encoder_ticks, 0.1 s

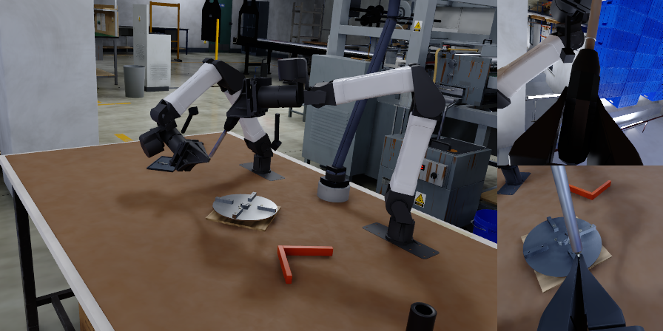R joints -3 30 99 74 24 55, 384 -148 136, -10 92 -38, 97 18 19, 1. L joints 49 -6 112 -7 77 -4, 347 -81 277, 47 -87 -15, 88 47 3, 29. Camera 1032 922 531, -57 -76 -31, -81 58 6
2011,2385,3172,2885,2325,2669,1,2603,1980,3324,1965,2924,2007,29

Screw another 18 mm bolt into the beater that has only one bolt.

2012,2379,3178,2868,2323,2680,0,2603,1980,3324,1965,2927,2007,18
